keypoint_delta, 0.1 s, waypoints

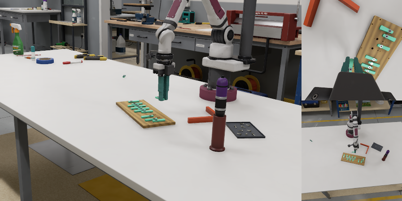R 59 390 1416, 0 100 1, -78 1 -63, 13. Camera 1213, 1 27 96, 100 -2 0

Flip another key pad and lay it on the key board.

R494497455483500507516500495
